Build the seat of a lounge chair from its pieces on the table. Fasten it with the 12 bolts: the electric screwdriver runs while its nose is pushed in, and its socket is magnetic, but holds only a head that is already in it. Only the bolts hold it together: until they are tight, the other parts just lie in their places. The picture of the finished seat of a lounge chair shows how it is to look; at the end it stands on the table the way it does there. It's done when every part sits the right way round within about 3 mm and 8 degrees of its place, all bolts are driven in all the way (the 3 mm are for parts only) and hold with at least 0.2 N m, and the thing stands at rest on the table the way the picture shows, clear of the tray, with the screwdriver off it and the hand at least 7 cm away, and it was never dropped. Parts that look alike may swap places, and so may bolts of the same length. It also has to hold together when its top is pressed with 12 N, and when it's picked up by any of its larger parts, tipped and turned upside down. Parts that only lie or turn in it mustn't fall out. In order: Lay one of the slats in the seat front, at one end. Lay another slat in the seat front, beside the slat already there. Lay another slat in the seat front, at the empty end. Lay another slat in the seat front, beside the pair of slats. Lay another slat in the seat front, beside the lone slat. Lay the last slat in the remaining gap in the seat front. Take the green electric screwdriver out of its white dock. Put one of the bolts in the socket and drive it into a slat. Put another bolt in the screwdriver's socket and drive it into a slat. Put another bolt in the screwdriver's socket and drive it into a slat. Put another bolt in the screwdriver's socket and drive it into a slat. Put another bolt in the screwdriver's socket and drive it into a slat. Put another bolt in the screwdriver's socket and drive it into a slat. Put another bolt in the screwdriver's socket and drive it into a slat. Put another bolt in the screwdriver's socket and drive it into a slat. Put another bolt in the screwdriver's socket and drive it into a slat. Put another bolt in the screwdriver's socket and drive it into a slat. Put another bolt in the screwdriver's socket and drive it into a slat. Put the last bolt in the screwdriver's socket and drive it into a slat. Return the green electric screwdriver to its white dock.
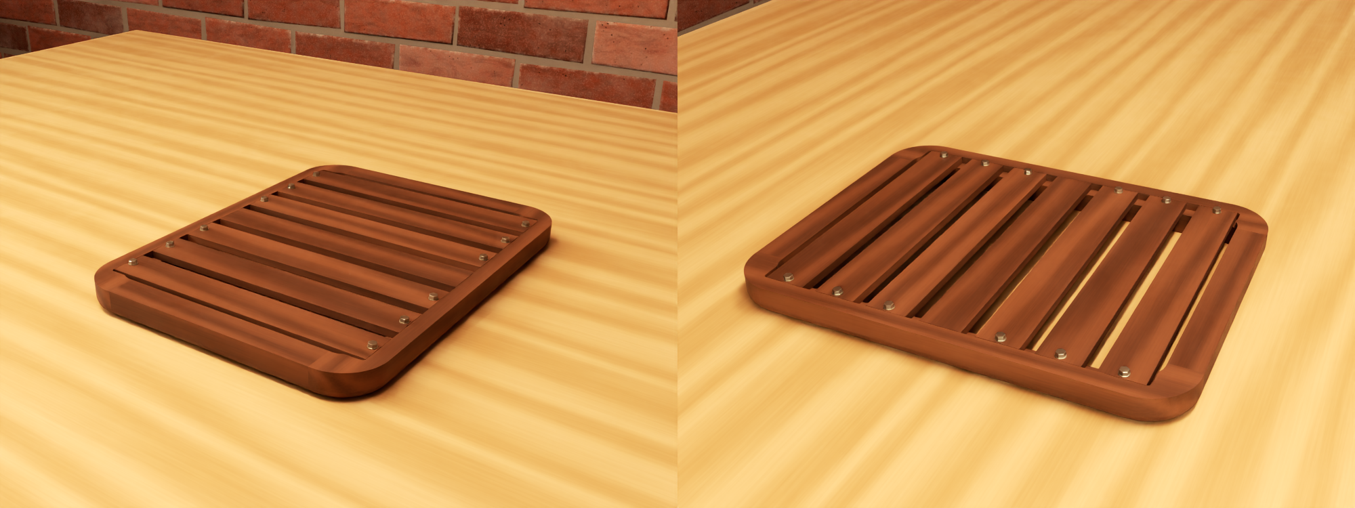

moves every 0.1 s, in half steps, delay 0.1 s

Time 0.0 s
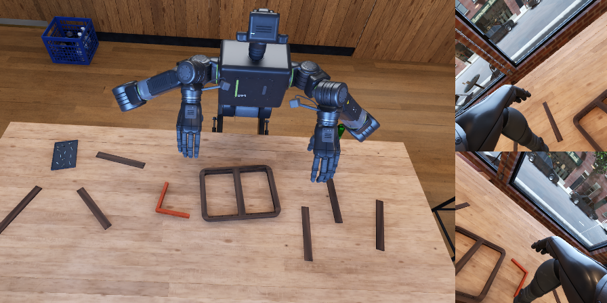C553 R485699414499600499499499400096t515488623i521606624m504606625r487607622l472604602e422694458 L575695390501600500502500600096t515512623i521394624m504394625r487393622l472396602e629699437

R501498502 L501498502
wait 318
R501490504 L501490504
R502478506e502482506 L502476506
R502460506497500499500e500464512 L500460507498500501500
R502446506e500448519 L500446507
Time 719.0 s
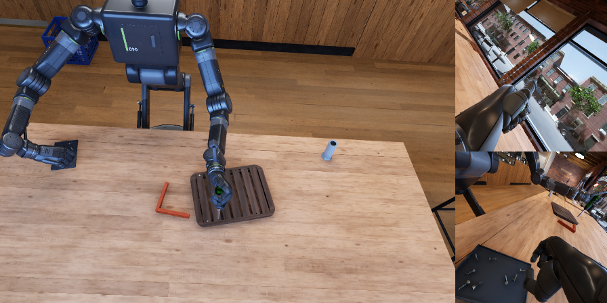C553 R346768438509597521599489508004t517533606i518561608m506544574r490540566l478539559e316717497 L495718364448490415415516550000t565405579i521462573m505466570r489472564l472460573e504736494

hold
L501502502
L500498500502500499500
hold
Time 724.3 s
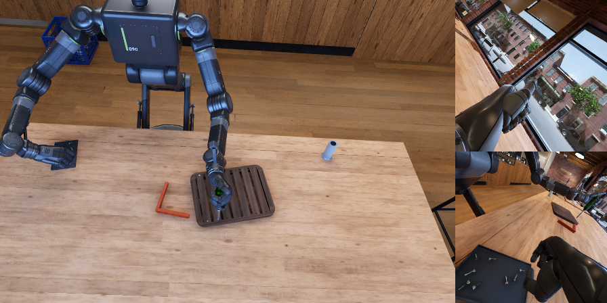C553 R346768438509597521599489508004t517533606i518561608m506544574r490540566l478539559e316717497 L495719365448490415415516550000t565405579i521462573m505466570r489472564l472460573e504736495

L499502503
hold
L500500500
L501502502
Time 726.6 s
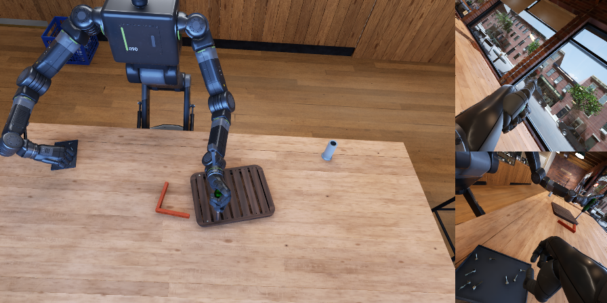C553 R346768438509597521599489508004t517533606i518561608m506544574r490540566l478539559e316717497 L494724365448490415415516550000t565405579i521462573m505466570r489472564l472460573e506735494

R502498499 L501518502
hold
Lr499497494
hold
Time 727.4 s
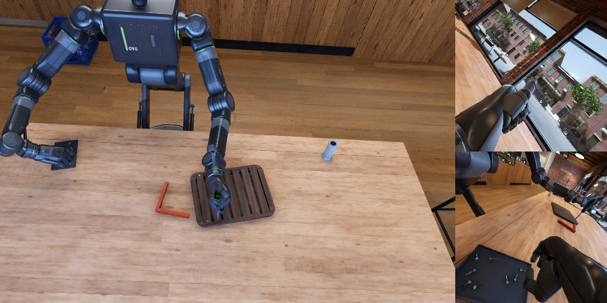C553 R346768438509597521599489508004t517533606i518561608m506544574r490540566l478539559e316717497 L494724364448492415415516550000t565405579i521462573m505466570r489472564l472460573e506735494

hold
hold
hold
L502516506
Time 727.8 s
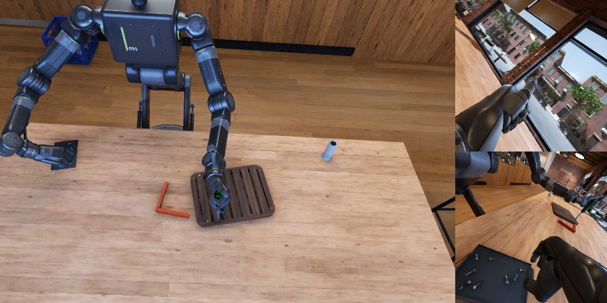C553 R346768438509597521599489508004t517533606i518561608m506544574r490540566l478539559e316717497 L494724364448491415415516550000t565405579i521462573m505466570r489472564l472460573e506735494

hold
hold
hold
hold
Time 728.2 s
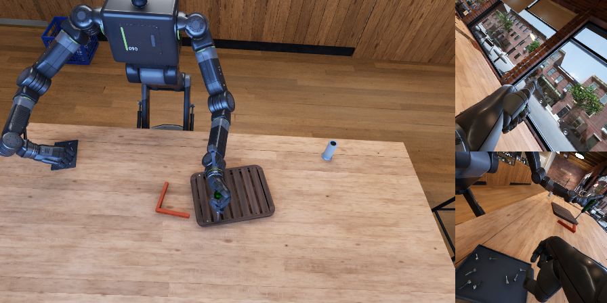C553 R346768438509597521599489508004t517533606i518561608m506544574r490540566l478539559e316717497 L494725364448491415415516550000t565405579i521462573m505466570r489472564l472460573e506735494

hold
hold
L502516506
hold
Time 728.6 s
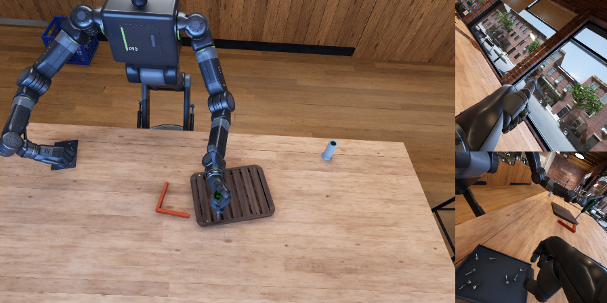C553 R346768438509597521599489508004t517533606i518561608m506544574r490540566l478539559e316717497 L494725364448491415415516550000t565405579i521462573m505466570r489472564l472460573e506735494

hold
hold
hold
hold
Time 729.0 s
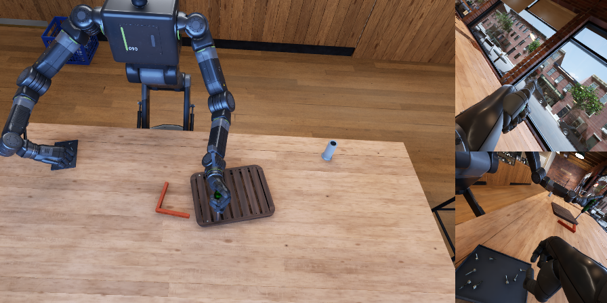C553 R346768438509597521599489508004t517533606i518561608m506544574r490540566l478539559e316717497 L494725364448491415415516550000t565405579i521462573m505466570r489472564l472460573e506735494

L502516506
hold
hold
hold
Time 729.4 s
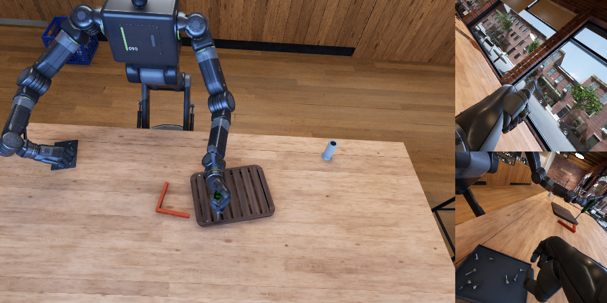C553 R346768438509597521599489508004t517533606i518561608m506544574r490540566l478539559e316717497 L494725365448491415415516550000t565405579i521462573m505466570r489472564l472460573e506735494

hold
hold
hold
Lm500498493
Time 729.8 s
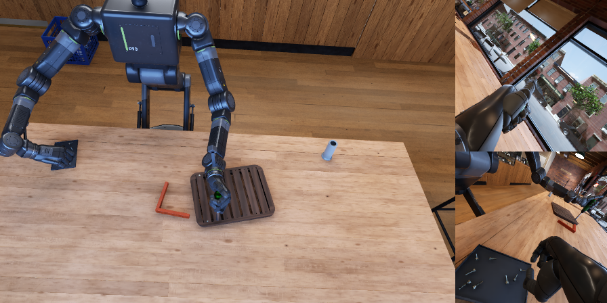C553 R346768438509597521599489508004t517533606i518561608m506544574r490540566l478539559e316717497 L494725364448491415415516550000t565406579i521462573m505466570r489472564l472460573e506735494

L502516506
hold
hold
hold
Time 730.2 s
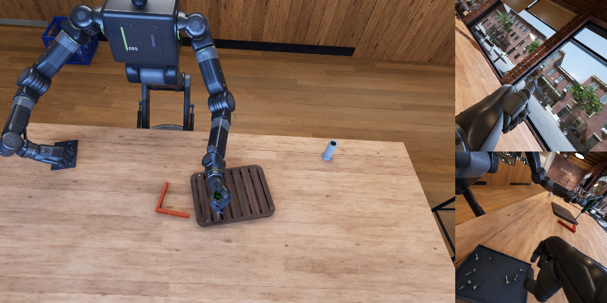C553 R346768438509597521599489508004t517533606i518561608m506544574r490540566l478539559e316717497 L494725364448492415415516550000t565406579i521462573m505466570r489472564l472460573e506735494

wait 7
Le452526507
hold
hold
hold
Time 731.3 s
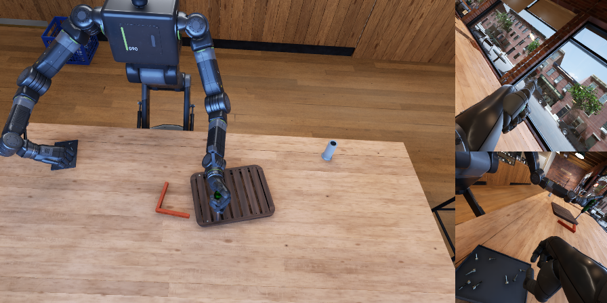C553 R346768438509597521599489508004t517533606i518561608m506544574r490540566l478539559e316717497 L494725365448491415415516550000t565406579i521462573m505466569r489472564l472460573e499738494

hold
hold
hold
hold
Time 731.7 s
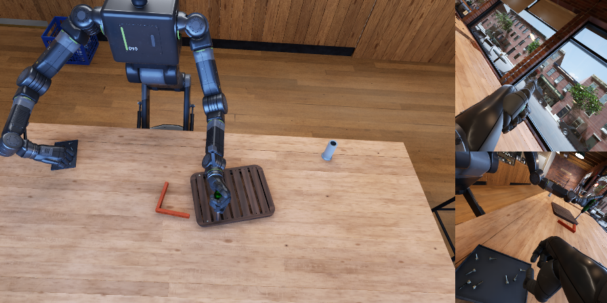C553 R346768438509597521599489508004t517533606i518561608m506544574r490540566l478539559e316717497 L494725365448491415415516550000t565406579i521462573m505466569r489472564l472460573e499738494

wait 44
L501514504
L502510503
L506504506501502504500
L519502507498500511500
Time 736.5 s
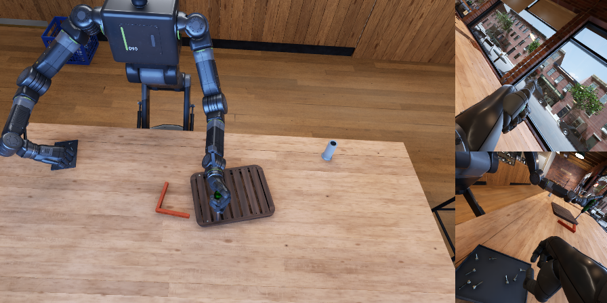C553 R346768438509597521599489508004t517533606i518561608m506544574r490540566l478539559e316717497 L494725365448491415415515551000t565406579i521462573m505466569r489472564l472460573e499738494

L533500510498500518500
L547500510497500528500
L556500509496500534500
R502502503 L560504508497500535500
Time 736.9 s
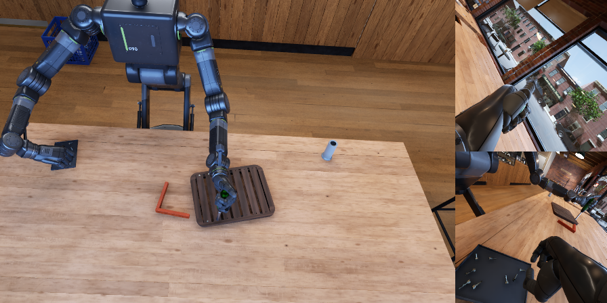C553 R346768438509597521599489508004t517533606i518561608m506544574r490540566l478539559e316717497 L502723365450481415413502550000t565406579i521462573m505466569r489472564l472460573e503737495

R502508503 L560508508497500535500
R502514503 L560512508497500535500m500497493
R502516503 L555514507496500531500
R501518504 L535510506497500521500
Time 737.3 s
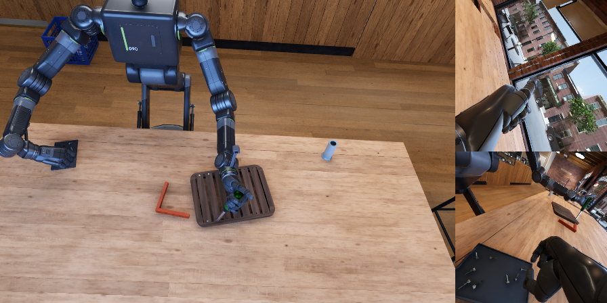C553 R346770438509597521599489508004t517533606i518561608m506544574r490540566l478539559e316718497 L514723366456468416415483550000t565405579i521462573m505466569r489472564l472460573e510734495

R501516504 L513504506r500497494
R501516504499500498500 L501496504
R501512504 L496488505
R502510503 L496476505
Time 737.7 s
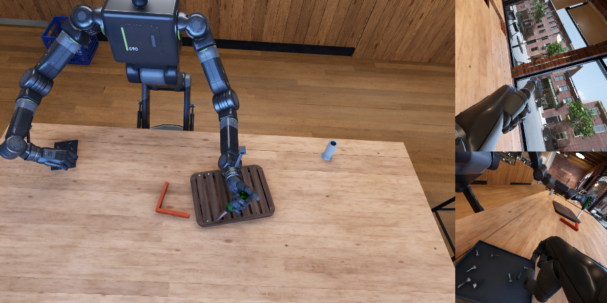C553 R346774439510597520599488508004t517533606i518561608m506544574r490540566l478539559e317719497 L516723366458466416416480550000t565405579i521462573m505466569r489472563l472460573e510734496

R501508502 L499464506i501498494
R501514502 L499454506
R499518503 L498454504
R499518503 L499460503
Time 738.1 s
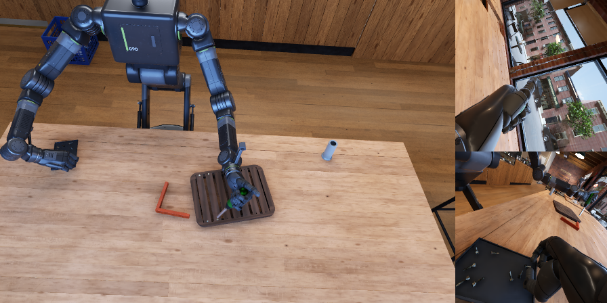C553 R347777439510597520599488508004t517533606i518561608m506544574r490540566l478539559e318720497 L516716367457466416416480551000t565405579i522463573m505466569r489472563l472460573e505737496

R498512501 L501472502
R501508502
hold
Rt499498502
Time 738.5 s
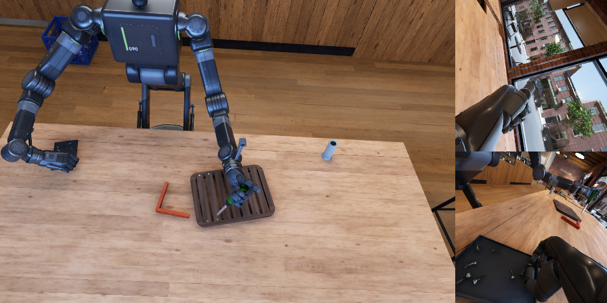C553 R346778439510597520599488508003t518534605i518561608m506544574r490540566l478539559e319720497 L516713367457466416416480551000t565405579i522463573m505466569r489472563l472460573e501738495

Rt499502502i500497500
R501508504t499500501i500498500
Rt500503500i501496499m500500498r500500497l501500498
Rt500504499i501495497m500500497
R502508503m500500497r500500497l501501497
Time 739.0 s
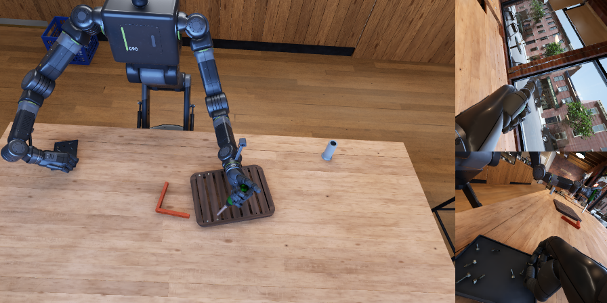C553 R346778439510597520599488508000t518538604i519557606m506544572r490540564l479539557e319720497 L516713367457466416416480551000t565405579i522463573m505466569r489472563l472460573e501738495

Rt500503500i500497499m500500497r500500497
Rm500500497r500500497l500500498
Ri500498500m500500497r500500497l500500498
R498506504t499502500i500497500m500500497r500500497l500500498
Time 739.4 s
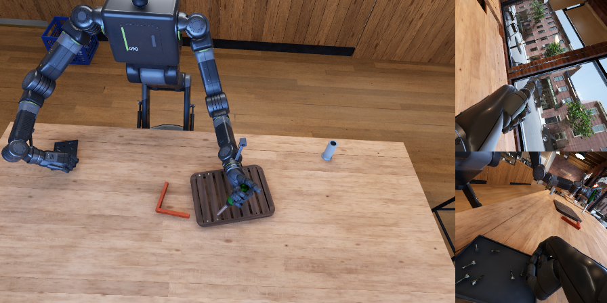C553 R347778439510597520599488509000t519540603i519555605m506544568r490540560l479540555e319720497 L516713367458466416416480551000t565405579i522463573m505466569r489472563l472460573e501738495

Rm500500497l500501498
Rt500502500m500500497r500501497l500501498
R498502504t500503499i501497499m500500497l500501498
R498498504i501496499m500501498
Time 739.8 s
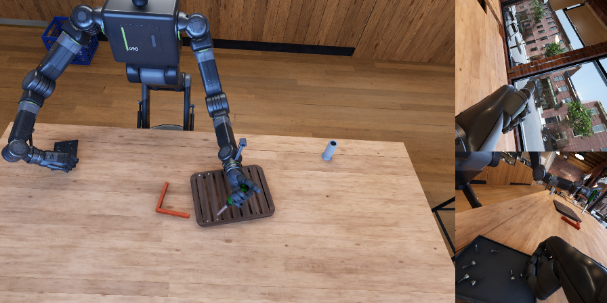C553 R347778439511597520599488509000t518541604i519554606m506544564r490541557l478541552e319720497 L516713367458466416416480551000t565405579i522463573m505466569r489472563l472460573e501738495

R498492504t500503499r499501499
R501486504m500501499
R502478503t500504498i500496498r500502499
R502476503t500505498
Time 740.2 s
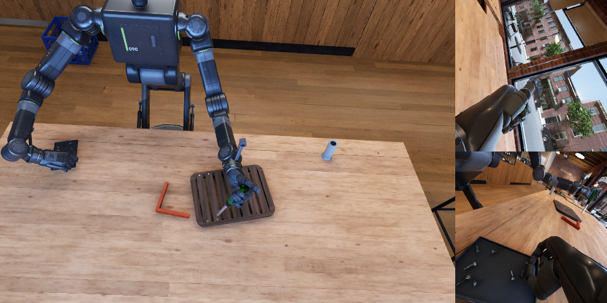C553 R347776439510597520599488508000t518540605i519554606m506545563r490542556l478541551e318720498 L516713367457466416416480551000t565405579i522463573m505466569r489472563l472460573e501738495

R502480503
hold
hold
hold
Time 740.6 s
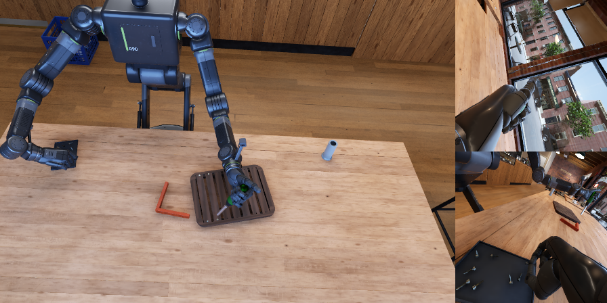C553 R347774439510597520599488508000t518541605i519554607m506545563r490543556l478541551e317719498 L516713367457466416416480551000t565405579i522463573m505466569r489472563l472460573e501738495

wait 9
Rt501504498
hold
hold
hold
hold
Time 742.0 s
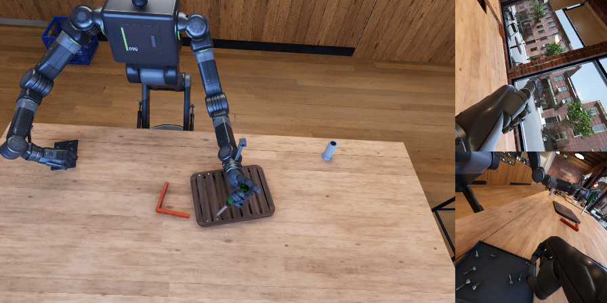C553 R347774439510597520599488508000t518541605i519554607m506545563r490543556l478541551e317720498 L516713367457466416416480551000t565405579i522463573m505466569r489472563l472460573e501738495

hold
hold
hold
hold
hold
hold
hold
hold
hold
hold
hold
hold
hold
hold
hold
hold
hold
hold
hold
Rt501505498
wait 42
Ri501496498
R499496503
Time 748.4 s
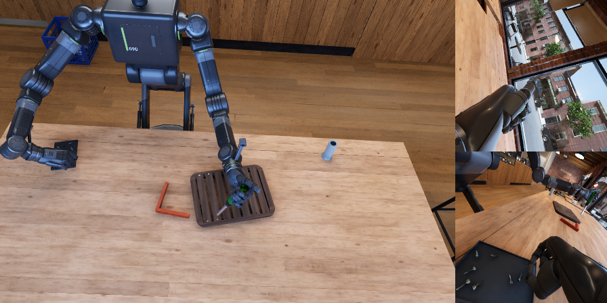C553 R347774439510597520599488508000t518541605i519554607m506545563r490543556l478541551e317720498 L516713367457466416416480551000t565405579i522463573m505466569r489472563l472460573e501738495

R498480501 L491488508499504498500
R498456501 L478474517496508498500
R504434499506504498500t501504497 L459464536492516498500
R514424500515512497500 L441460553486524497500
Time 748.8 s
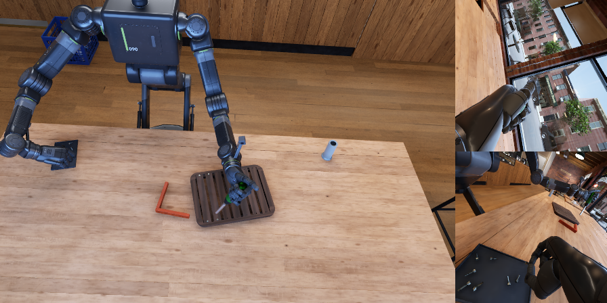C553 R347769439510597520599488508000t518541605i519554607m506545563r490543556l478541551e316718498 L513710369454465418418482554000t565405579i522463573m505466569r489472563l472460573e501739496

R522428500523518495500 L428464562485530495500e610486555
R522442500524520494500 L424472562485532495500e621466545
R519460500526520492500 L422480563485532495500e601458534
R518470498526520492500 L418480565483532497500i500498494
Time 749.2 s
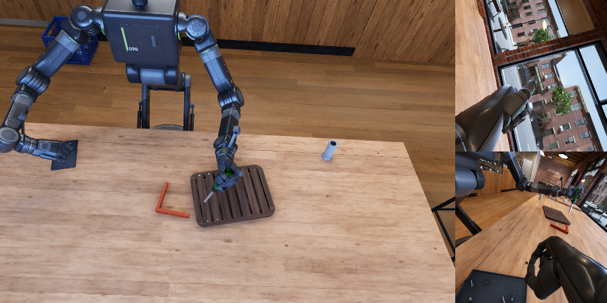C553 R351755439518592535598484492000t519541605i519554607m506545563r490543556l478541551e316716496 L497704383437458434431491572000t565405579i522463572m505466569r489472563l472460573e520736507

R518474498526520492500 L417474566482534495500
R519480500524520494500e506496491 L418472565482534495500
R519478500524520494500 L422470563482532495500
R519478500524520494500 L421472561482532495500
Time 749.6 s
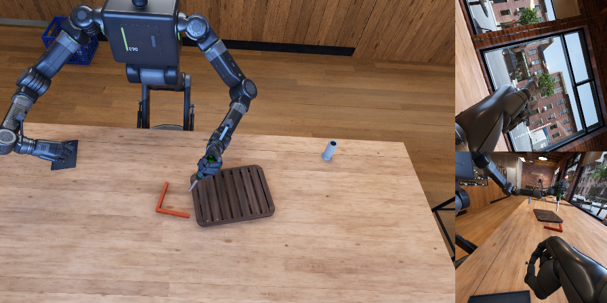C553 R356751439528584547595482476000t519541605i519554607m506545563r490543556l478541551e317715494 L480699396424453455448502585000t565405579i522463572m505466569r489472563l472460573e531729509

R519476500526520492500 L421470561482532495500
R519476500526520492500 L419468563482532495500
R519478500524520494500 L421468561482532495500
R520480501524520494500 L422468560482532495500
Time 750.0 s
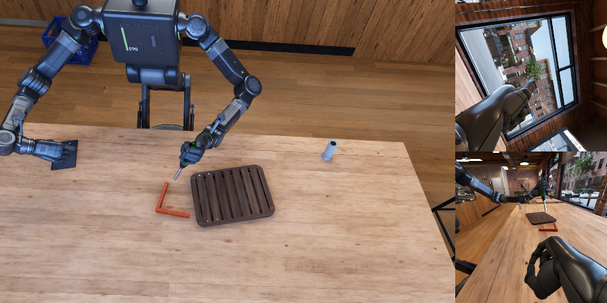C553 R360746439539573556590483460000t519541605i519554607m506545563r490543556l478541551e318716494 L464694409416451477467513593000t565405579i522463572m505466569r489472563l472460573e534724508

R520480501523520492500 L425470561484532494500
R520482501526520492500 L425472564484532494500
R520480501526520492500 L425472564481530493500
R520480501526520492500 L421474561481530493500
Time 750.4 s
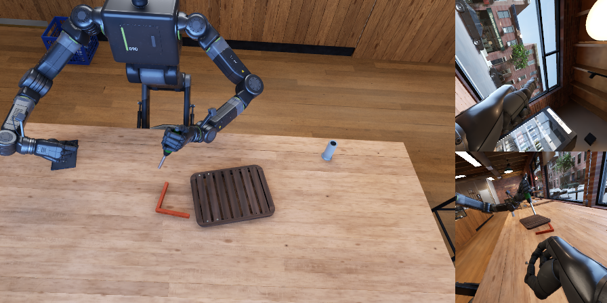C553 R364742439549562561584486447000t519541605i519554607m506545563r490543556l478541551e318717495 L451690421412452498485523596000t565405579i522463572m505466569r489472563l472460573e535721506

R521478503524520494500 L416472562482532495500
R521478503524520494500 L415472563482532495500
R524478504524520494500 L418470561482532495500
R527480504526520492500 L420470560482530495500
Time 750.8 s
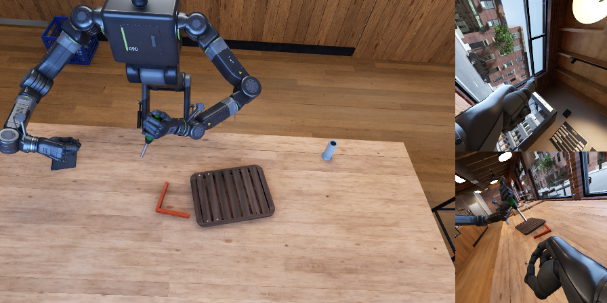C553 R369737439561547563574494433000t519541605i519554607m506545563r490543556l478541551e316720499 L433685436414456525509536593000t565405579i522463572m505466569r489472563l472460573e530718498

R529478505524520494500e486508519 L423470558482530495500
R534474504524520494500 L421472559482530495500
R540464510522518493500 L421472559482532495500
R548456514520516494500 L421472559482532495500
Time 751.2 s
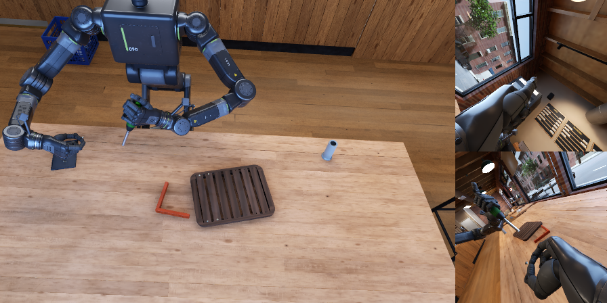C553 R376732440572533561564502424000t519541605i519554607m506545563r490543556l478541551e314722503 L418680448420463547529545584000t565405579i522463572m505466569r489472563l472460573e524715489

R547456517514512496500 L421472559482530495500
R538466514508506497500 L421472559482530495500
R525478510 L428474554482526495500
R514486507 L443478544485520495500
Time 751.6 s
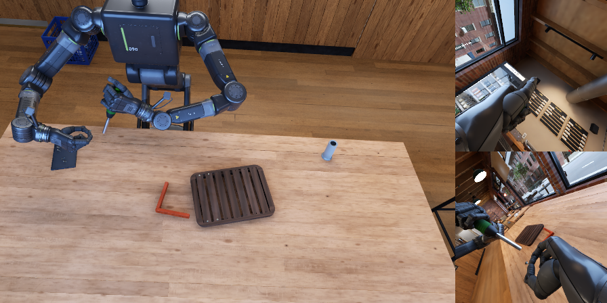C553 R384725442575528560560506421000t519541605i519554607m506545563r490543556l478541551e313722505 L403676460431471566546553571000t565405579i522463572m505466569r489472563l472460573e513710479

R510490505 L465486530491512497500
R508492504
R507494503 L499496506
hold
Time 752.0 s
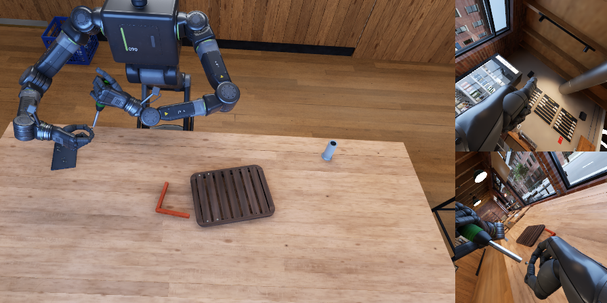C553 R385724442575528560560506421000t519541605i519554607m506545563r490543556l478541551e313722505 L399674464434474571550555566000t565405579i522463572m505466569r489472563l472460573e509709477

R503496501
hold
L502496503497500499500
hold
L504496502
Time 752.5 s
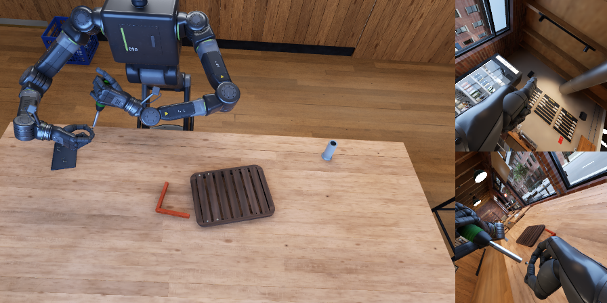C553 R385723442575528560560506421000t519541605i519554607m506545563r490543556l478541551e313722505 L399674464434475571551555566000t565405579i522463572m505466569r489472563l472460573e509708476

hold
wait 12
Rt501505498
hold
hold
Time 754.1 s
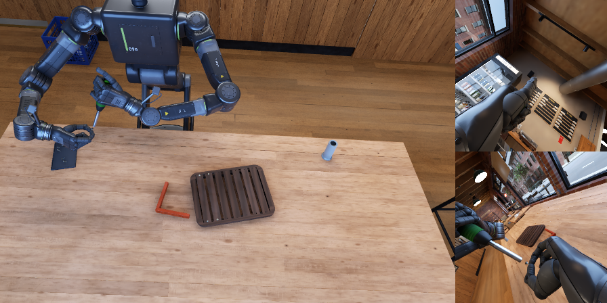C553 R385723442575528560560506421000t519541605i519554607m506545563r490543556l478541551e313722505 L399674464434475571550555566000t565405579i522463572m505466569r489472563l472460573e509708476

hold
Rt501504497
hold
hold
hold
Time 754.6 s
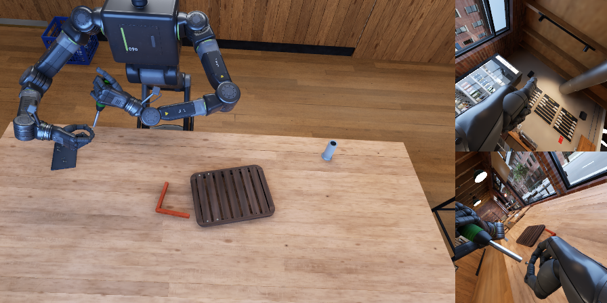C553 R385723442575528560560506421000t519541605i519554607m506545563r490543556l478541551e313722505 L399674464434475571550555566000t565405579i522463572m505466569r489472563l472460573e509708476

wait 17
R502500503497506499500 L501496502498498501500
R505500504493516497500 L500494500501494502500
R506498506487526494500 L497494499504490502500
R505494508486530493500 L498494501505488504500
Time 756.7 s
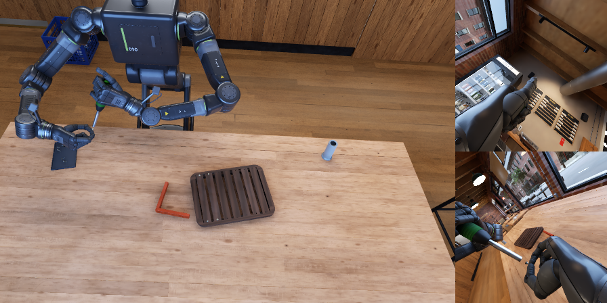C553 R386724442581529551553502415000t519541605i519554607m506545563r490543556l478541551e310724509 L398674463432473568548555569000t565405579i522463572m505466569r489472563l472460573e509710477

R503492508488526493500e476504544 L498494501504490502500
hold
L501496502500498500500
R503498501
